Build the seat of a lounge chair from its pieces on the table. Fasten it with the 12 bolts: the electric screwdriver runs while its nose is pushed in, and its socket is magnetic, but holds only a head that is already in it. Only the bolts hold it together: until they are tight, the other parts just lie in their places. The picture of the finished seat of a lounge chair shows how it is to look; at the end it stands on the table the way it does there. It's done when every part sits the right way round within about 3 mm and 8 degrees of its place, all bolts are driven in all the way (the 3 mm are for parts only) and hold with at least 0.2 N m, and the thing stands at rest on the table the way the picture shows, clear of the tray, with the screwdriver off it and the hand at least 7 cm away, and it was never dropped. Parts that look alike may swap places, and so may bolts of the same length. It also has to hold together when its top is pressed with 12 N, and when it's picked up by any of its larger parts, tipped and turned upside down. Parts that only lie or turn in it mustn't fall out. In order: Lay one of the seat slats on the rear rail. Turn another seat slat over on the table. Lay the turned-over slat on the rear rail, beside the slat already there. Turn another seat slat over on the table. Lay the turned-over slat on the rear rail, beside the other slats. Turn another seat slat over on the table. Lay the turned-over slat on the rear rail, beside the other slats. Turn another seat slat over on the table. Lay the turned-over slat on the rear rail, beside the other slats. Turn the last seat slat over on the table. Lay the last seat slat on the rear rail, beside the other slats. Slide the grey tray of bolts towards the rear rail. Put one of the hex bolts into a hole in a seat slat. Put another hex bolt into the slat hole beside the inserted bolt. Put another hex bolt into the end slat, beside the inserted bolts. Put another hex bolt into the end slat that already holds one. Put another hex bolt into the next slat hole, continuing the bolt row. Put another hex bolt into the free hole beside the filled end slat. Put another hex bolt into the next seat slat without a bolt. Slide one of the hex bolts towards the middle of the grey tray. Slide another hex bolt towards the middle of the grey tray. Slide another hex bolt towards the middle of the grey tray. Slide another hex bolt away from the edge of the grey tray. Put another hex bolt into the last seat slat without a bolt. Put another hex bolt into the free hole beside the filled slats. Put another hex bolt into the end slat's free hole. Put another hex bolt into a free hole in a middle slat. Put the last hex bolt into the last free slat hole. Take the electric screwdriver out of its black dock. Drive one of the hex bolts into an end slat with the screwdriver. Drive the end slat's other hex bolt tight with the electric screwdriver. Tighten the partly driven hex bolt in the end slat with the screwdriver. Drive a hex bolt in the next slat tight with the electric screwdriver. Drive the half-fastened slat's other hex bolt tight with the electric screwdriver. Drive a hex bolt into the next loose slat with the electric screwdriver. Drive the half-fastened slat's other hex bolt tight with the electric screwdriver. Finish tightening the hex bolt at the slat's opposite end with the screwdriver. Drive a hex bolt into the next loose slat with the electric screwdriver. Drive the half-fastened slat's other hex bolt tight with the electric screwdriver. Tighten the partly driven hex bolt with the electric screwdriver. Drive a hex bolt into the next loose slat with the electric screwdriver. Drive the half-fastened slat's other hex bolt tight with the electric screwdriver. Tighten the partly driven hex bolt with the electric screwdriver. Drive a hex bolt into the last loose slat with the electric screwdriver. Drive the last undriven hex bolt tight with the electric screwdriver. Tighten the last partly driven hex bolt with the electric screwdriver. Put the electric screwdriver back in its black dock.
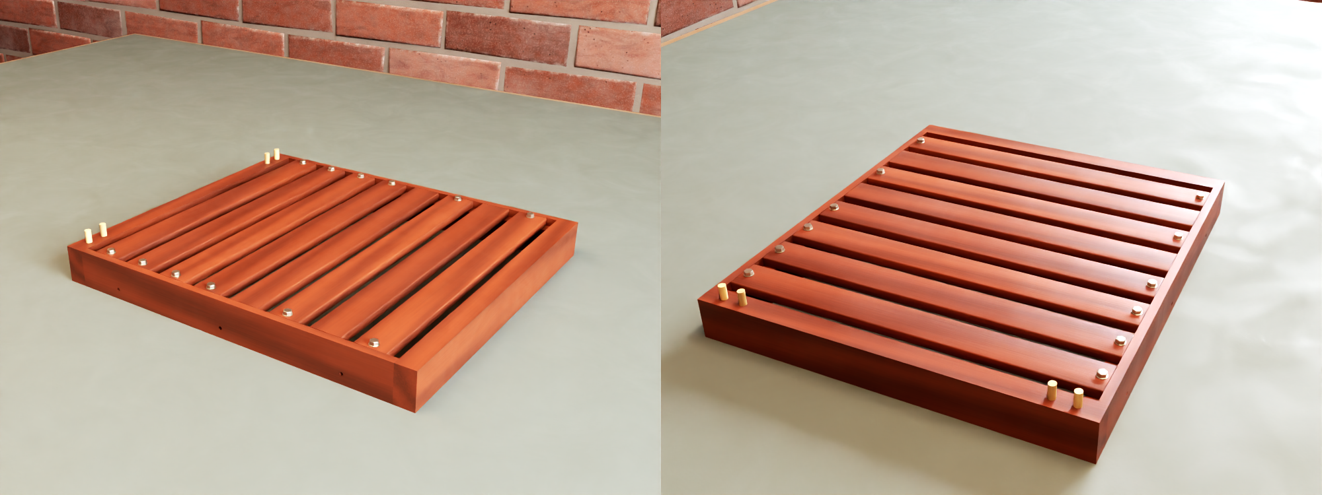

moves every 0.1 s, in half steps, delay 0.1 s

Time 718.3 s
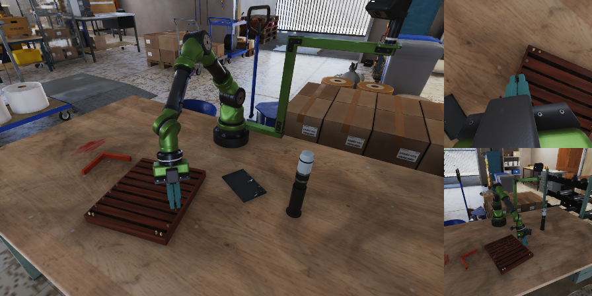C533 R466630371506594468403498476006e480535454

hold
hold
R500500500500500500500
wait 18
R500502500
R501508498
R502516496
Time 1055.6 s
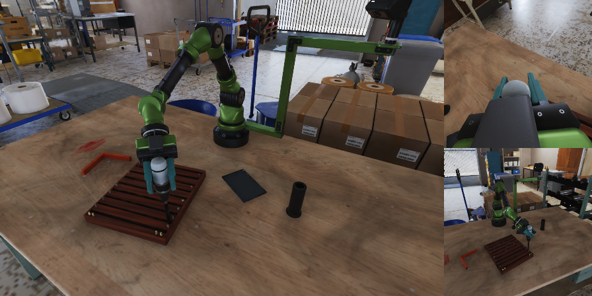C533 R465598354520558421403501476041e490528458

hold
R501498498
hold
R499500497
R499500497
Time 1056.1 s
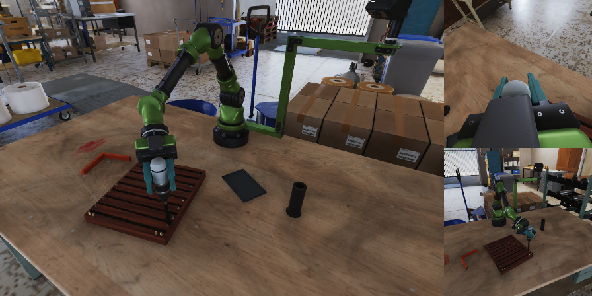C533 R465598353520559421403501476041e490528457

hold
R501498498
R500498500
R501496503
R500494504
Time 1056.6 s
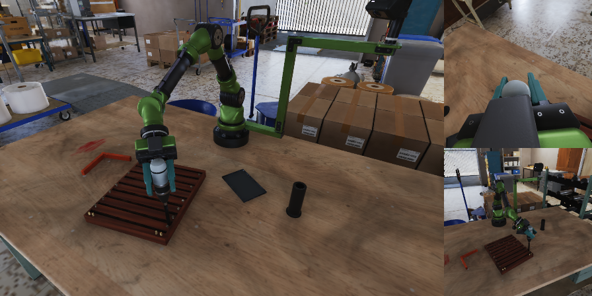C533 R465598353520559421403501476041e489528457

R500492504
R499486502
R498482495
R498484492
R498490492499500502500
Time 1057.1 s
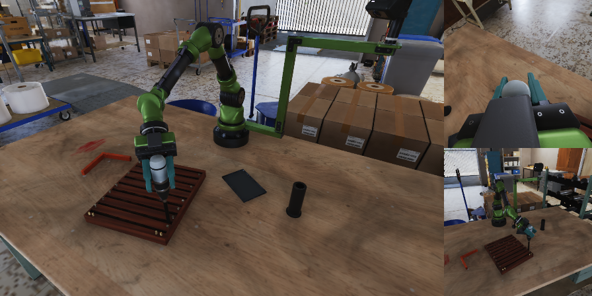C533 R465595353520558421403500476041e490528458

R498494495
hold
hold
hold
hold
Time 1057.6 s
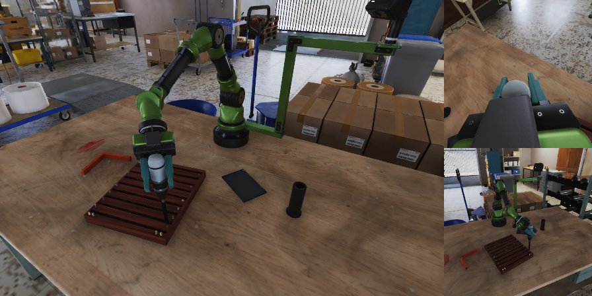C533 R464594352520558421403500476041e490528457

hold
hold
hold
hold
hold
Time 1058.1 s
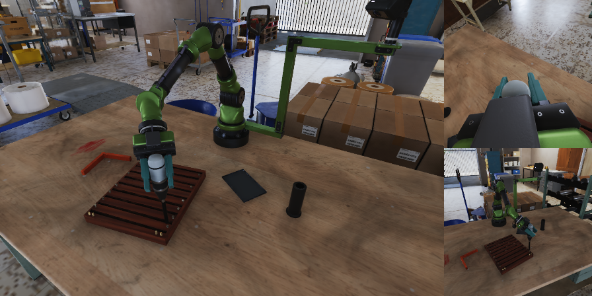C533 R464594352520558421403500476041e490528457

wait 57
R501502498
R502508496
R502508496
R501506498
R500504500
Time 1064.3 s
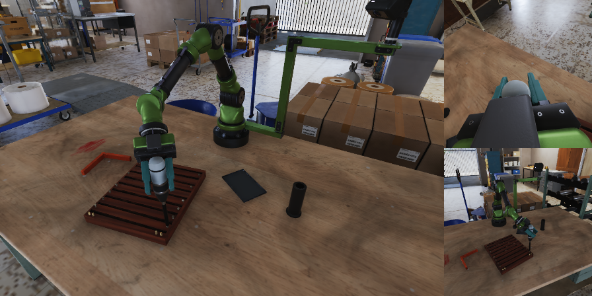C533 R465596351520558421403500476041e490528456

R499502502
hold
R500498500
hold
R500500500
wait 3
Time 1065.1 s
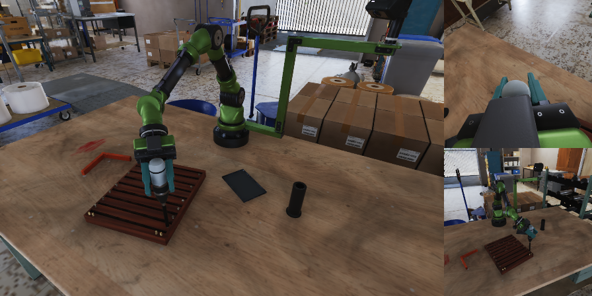C533 R465597351520558421403500476041e489529456

R498498499
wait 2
R499500502
hold
R500500500
hold
R502502501
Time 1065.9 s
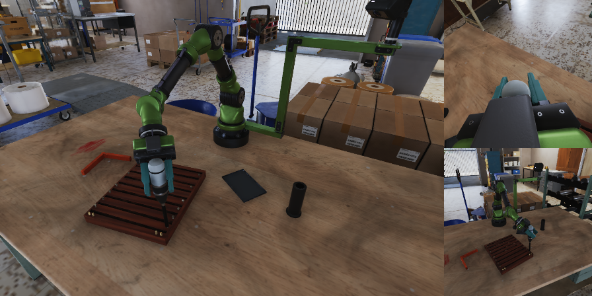C533 R464597351520558421403500476041e489529456

hold
hold
hold
hold
hold
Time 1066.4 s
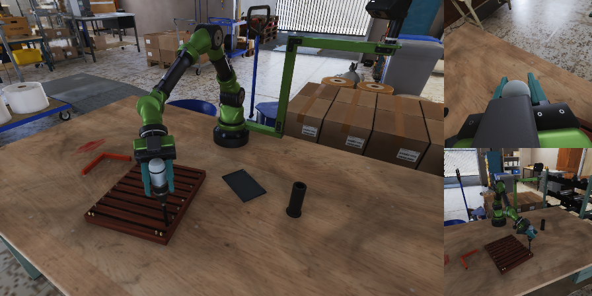C533 R464597351519559421403500476041e490529456

hold
hold
hold
hold
hold
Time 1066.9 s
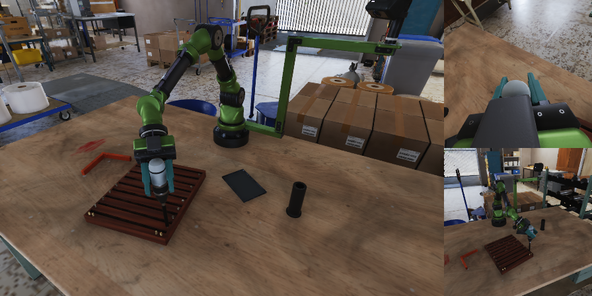C533 R464597351519559421403500476041e490529456

hold
hold
hold
hold
hold
hold
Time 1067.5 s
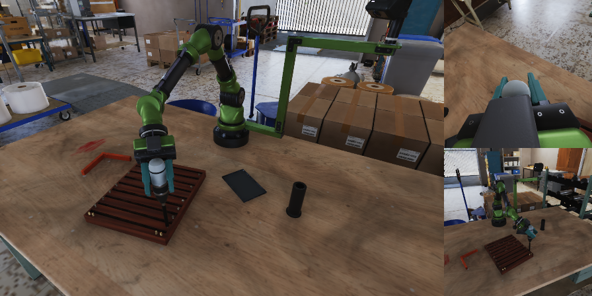C533 R464597351519559421403500476041e490529456

hold
hold
hold
R498498499
R500494500
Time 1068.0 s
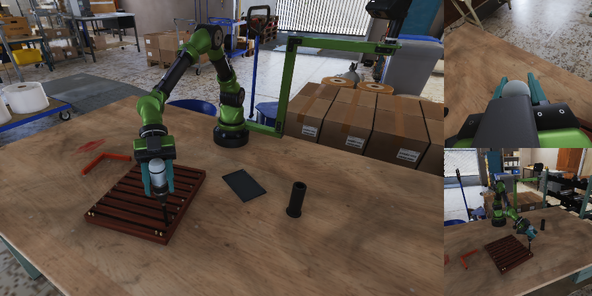C533 R464597351519559421403500476041e490529456

R500490500
R500484500
R499484502
R499488502
R499492502
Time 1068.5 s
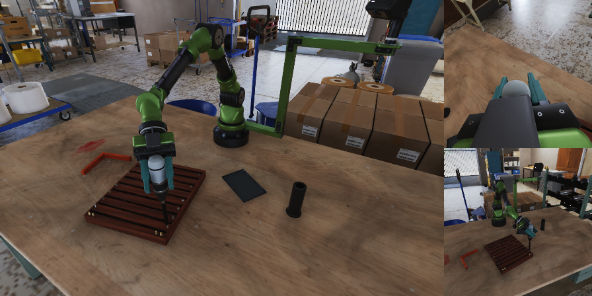C533 R464595351520558421403500476041e490528457

hold
R500498500
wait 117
R502502501
R503508504
R501510503
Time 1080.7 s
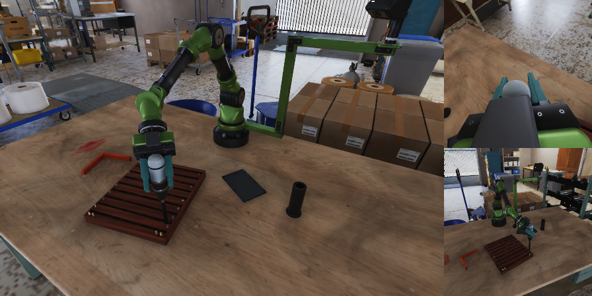C533 R464594351520558421403500476041e490528457

R500506500
R500502500
hold
R500500500
hold
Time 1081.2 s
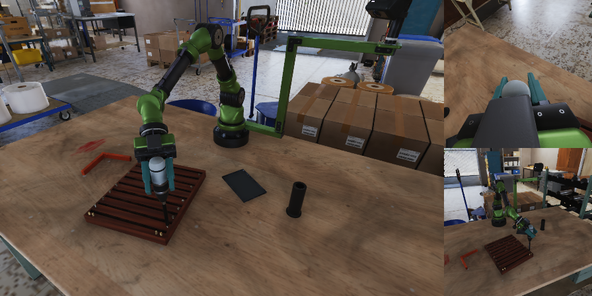C533 R465596352520558421403500476041e490528457

hold
hold
R502500501
hold
R499500502
R499500502
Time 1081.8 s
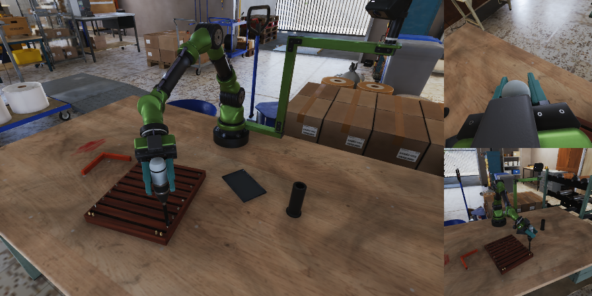C533 R465596352520558421403500476041e490528457

hold
R500500500
R500500500
hold
R499500502
hold
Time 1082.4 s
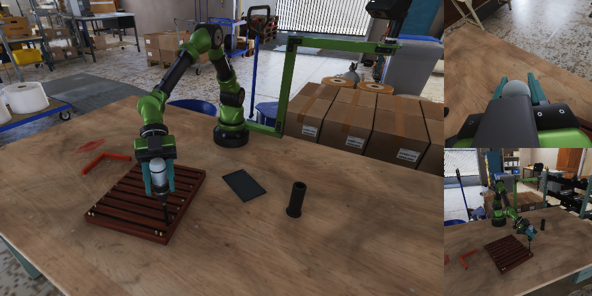C533 R465597352520558421403500476041e489528456

R500502500
R500502500
hold
hold
hold
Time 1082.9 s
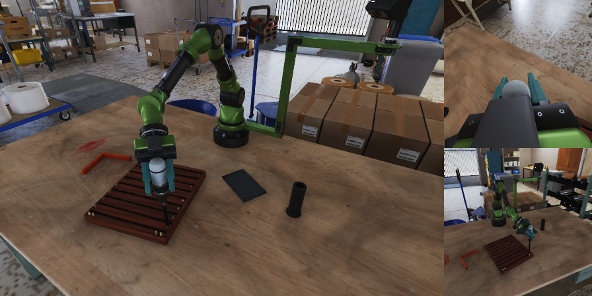C533 R465597352519558421403499476041e489528456

hold
hold
hold
hold
hold
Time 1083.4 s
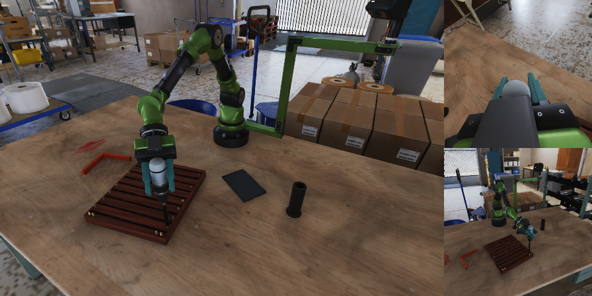C533 R465597352519558421403499476041e489528457

hold
hold
hold
hold
hold
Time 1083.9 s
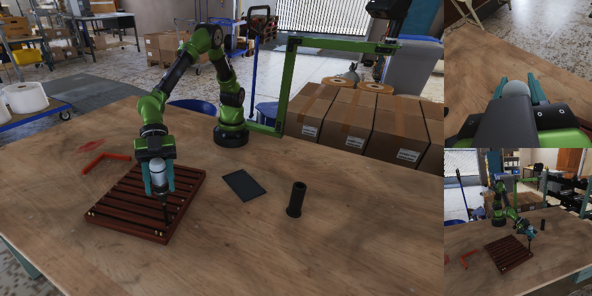C533 R465597352519558421403499476041e489528457

hold
R500502500
hold
hold
hold
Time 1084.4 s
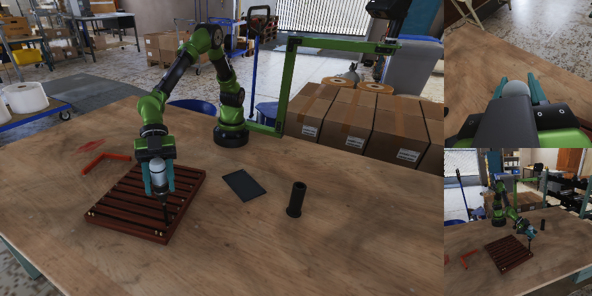C533 R465597352519558421403499476041e489529457

hold
R500504500
R500506500
hold
R500506500
R500508500
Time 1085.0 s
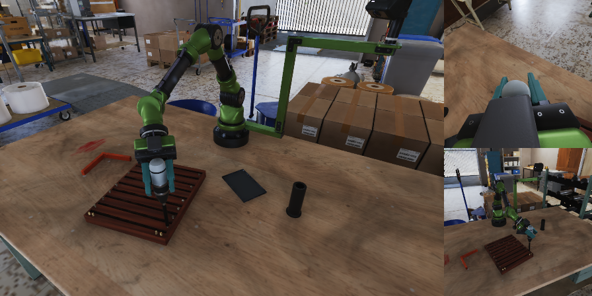C533 R464597352519558421403499476041e489529456

hold
R501504498
R501506498
hold
R500506500
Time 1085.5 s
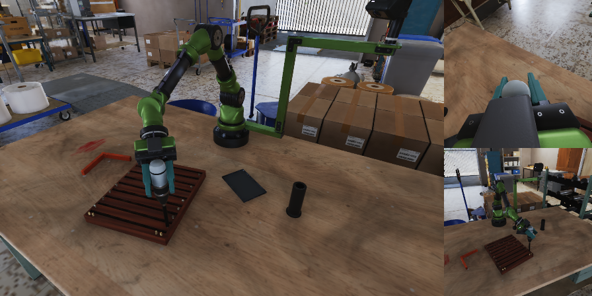C533 R464598352519558421403499476041e489529456

hold
R502506501
hold
hold
R500504500501500498500
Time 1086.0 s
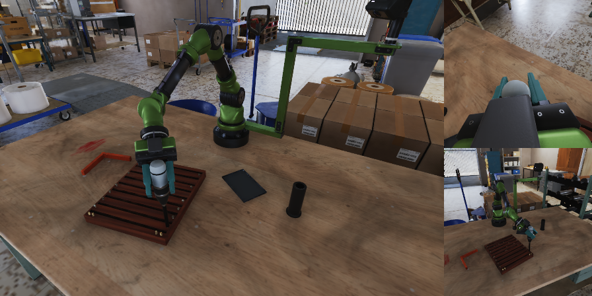C533 R465598352519558421403499476041e489529456

hold
hold
hold
hold
R502506501
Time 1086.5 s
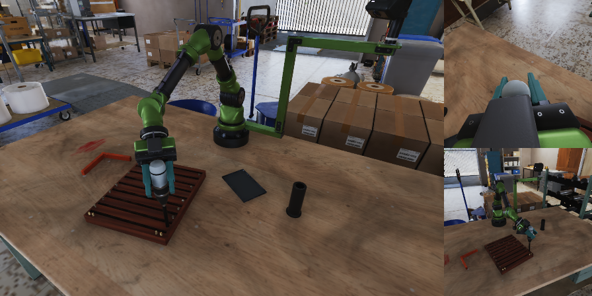C533 R464598352519558421403500476041e489529456

hold
hold
R500504500
R500502500
R500500500
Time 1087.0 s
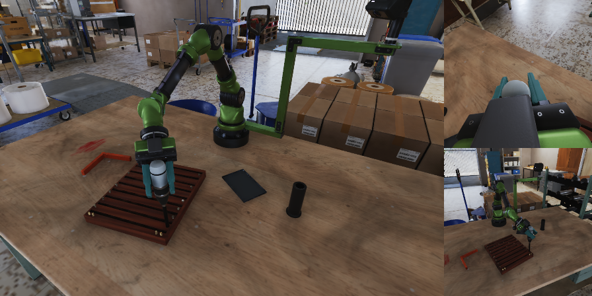C533 R464599352519558421403499476041e489529456

R500498500
R500498500
R500498500
hold
R500496500
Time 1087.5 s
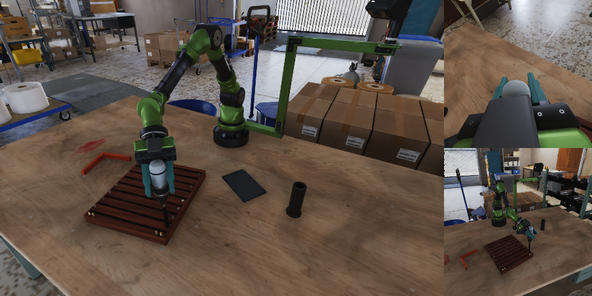C533 R464598352520558421403500476041e489529456

hold
hold
hold
hold
hold
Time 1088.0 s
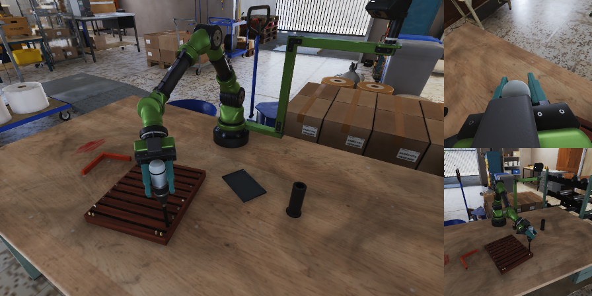C533 R464598352520558421403500476041e489529456

hold
hold
hold
hold
R500498500
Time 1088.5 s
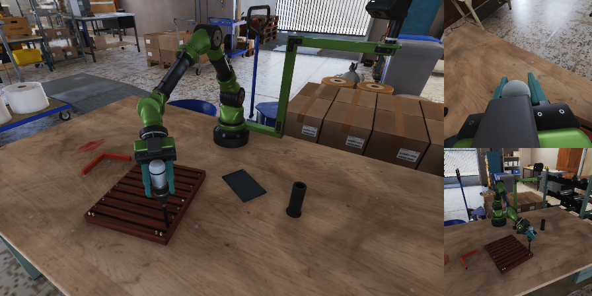C533 R464598352520558421403500476041e489529456

hold
R500500500
R502502501
hold
R500504500
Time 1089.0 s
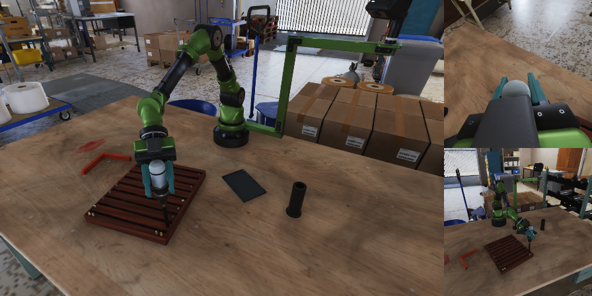C533 R464598352520559421403500476041e489529456

R500506500
R502508501
R502508501
hold
hold
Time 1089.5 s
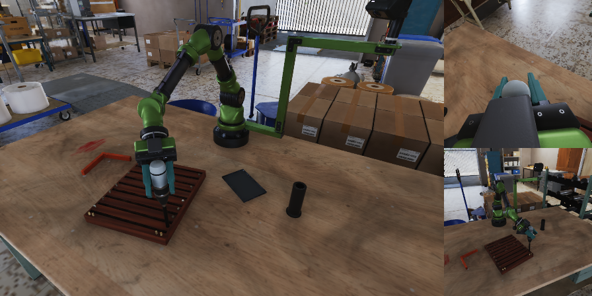C533 R465598352519559421403500476041e489529456

R502508501
hold
hold
hold
hold
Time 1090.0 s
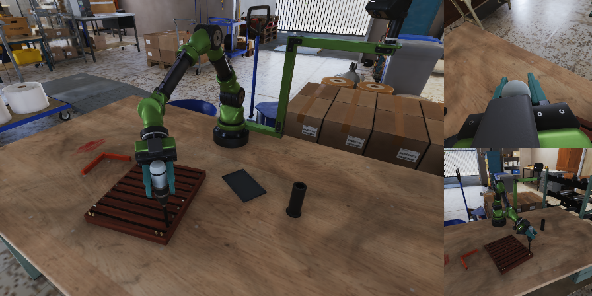C533 R465599352519559421403499476041e489529456

hold
hold
hold
hold
hold
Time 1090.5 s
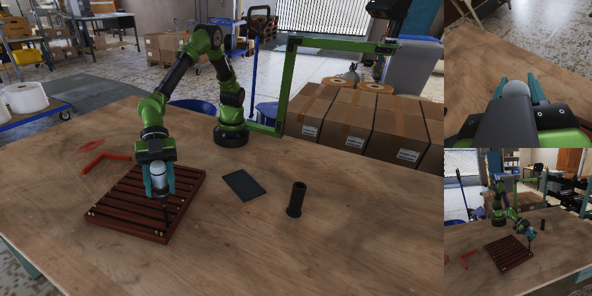C533 R465599352519559421403499476041e489529456

hold
R500506500
R500504500
R499502502499500497500
R496498503
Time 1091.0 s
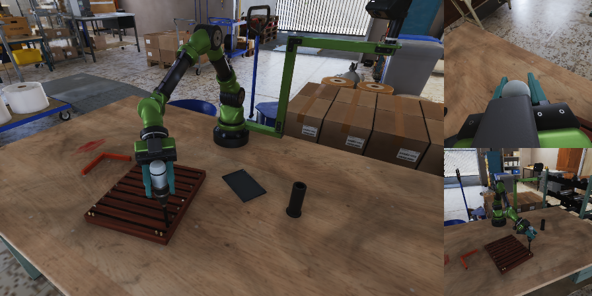C533 R465599352519559421403500476041e489529456

R488498505497500489500
R475498509494500481500
R467500514491500475500
R461502518488500471500
R461504518488500471500
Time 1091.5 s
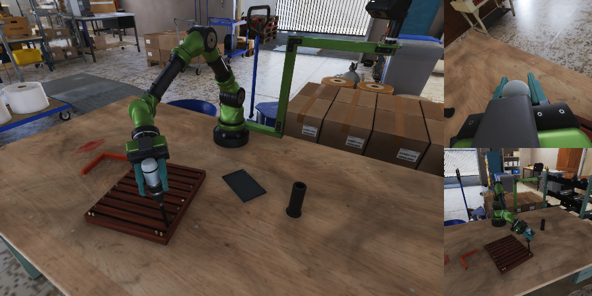C533 R459598354527551418404511475041e483531456

R463504514488500471500
R469502511491500475500
R480496508493500483500
R484490505
R478486507500500500500
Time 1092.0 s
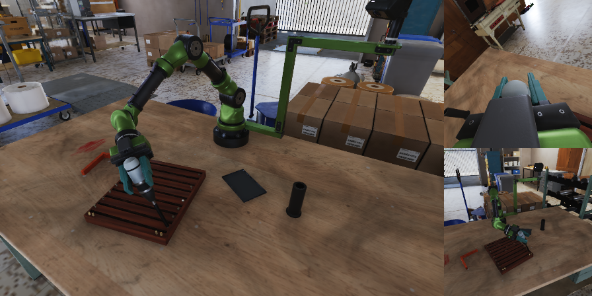C533 R450598358537536414409530473041e473537457

R459486512504500509500
R435486520508500515500
R420488523508500518500
R415490523508500520500
R413492524507502522500
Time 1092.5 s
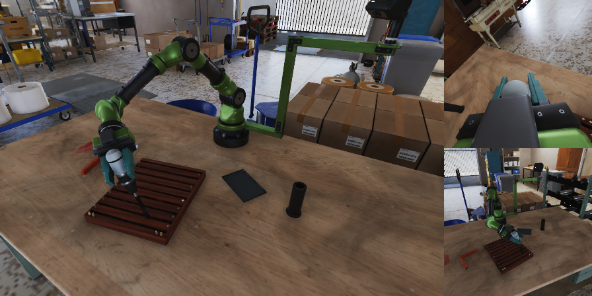C533 R437595362534543416406523474041e469539458

R413496526509502521500
R416496525509500521500
R417496524508500520500
R430496521507500517500
R449496518504502514500
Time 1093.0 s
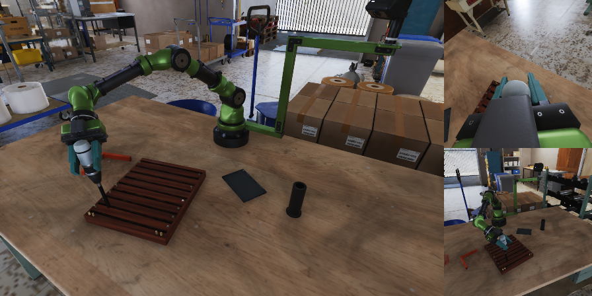C533 R413594368524555420403506475041e462546457

R472496510502502508500
R488498505
hold
hold
hold
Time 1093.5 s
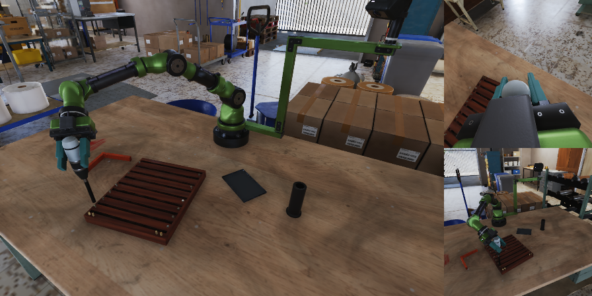C533 R405594371520558421403500476041e459549457

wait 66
R498504499
R498510499
R497512501e499508493
R497508501
R498504499
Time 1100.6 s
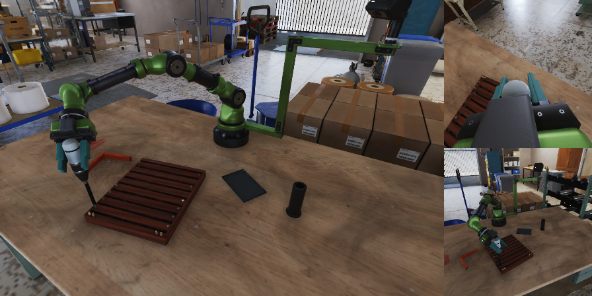C533 R405596371520558421403500476041e459550457

R500502500
hold
hold
hold
hold
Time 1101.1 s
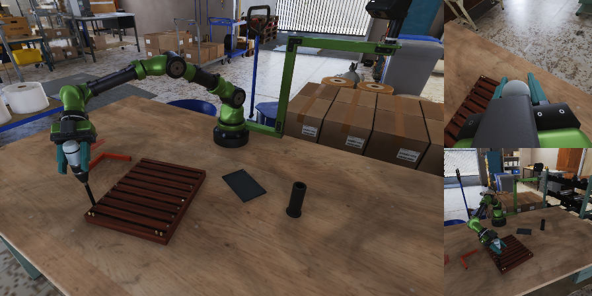C533 R405597371520558421403500476041e459551456

hold
hold
hold
hold
R499500502
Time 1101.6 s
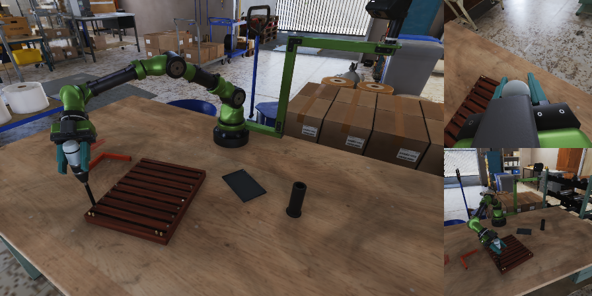C533 R405597371520558421403500476041e459551456

hold
hold
R500500500
hold
R500500500
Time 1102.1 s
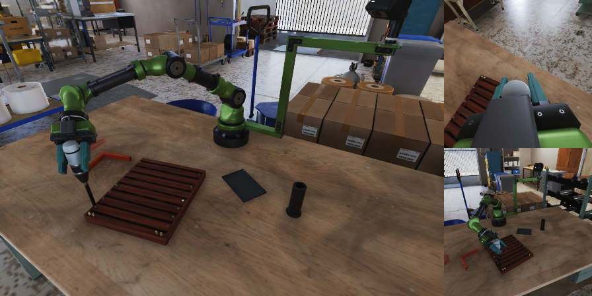C533 R405597371520558421403500476041e459551456

R500500500
R500502500
R499500502
hold
R499500502
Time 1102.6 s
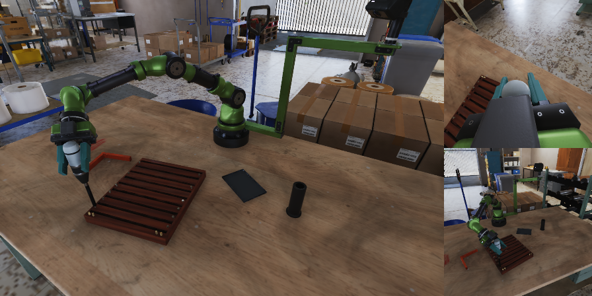C533 R405597371520558421403501476041e459551456

hold
hold
hold
hold
hold
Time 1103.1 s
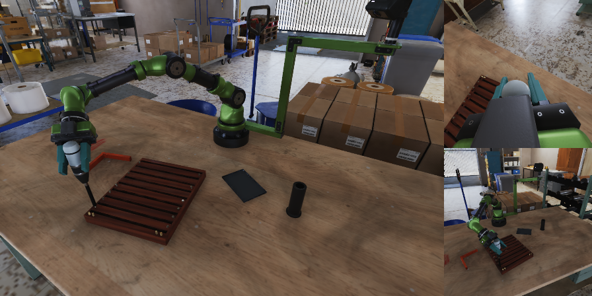C533 R405597371520558421403501476041e459551456

hold
hold
hold
hold
hold
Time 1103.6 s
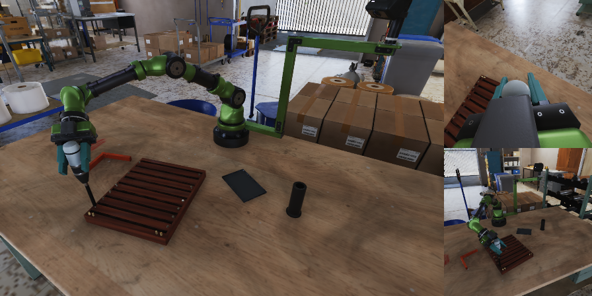C533 R405597371520558421403501476041e459551456

hold
hold
hold
hold
hold
